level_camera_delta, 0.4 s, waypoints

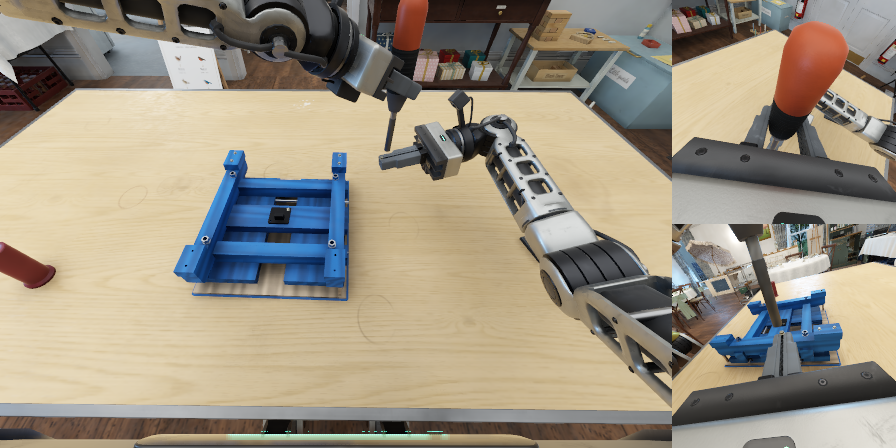R 96 319 400, -97 16 -16, -16 0 99, 2. L 98 177 401, 76 49 42, 49 0 -87, 36. Base. Head 0 52. Camera 453, 0 79 61, 100 0 0

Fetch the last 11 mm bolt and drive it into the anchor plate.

R500500500499500500498 L493512499500500500490 B500500500
